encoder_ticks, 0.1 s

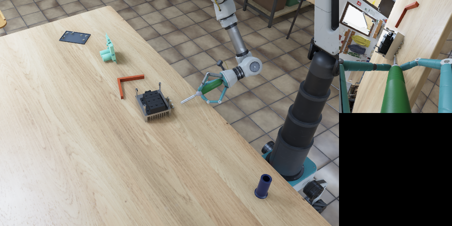R joints 28 58 -121 100 -55 -90 -33, 358 -339 44, 92 -21 -33, -32 9 -94, 22, tips 0 -17 165, 15 10 166, -15 10 165. Torso joints 486. Base. Camera 1102 575 1141, -38 -58 -72, -84 54 1
2369,2710,675,3188,1419,1025,1675,22,0,-17,165,15,10,166,-15,10,165,486,0,0,2048

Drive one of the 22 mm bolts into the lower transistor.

2355,2670,704,3178,1469,984,1658,8,0,-3,158,-8,-1,149,7,-2,151,486,0,0,2048
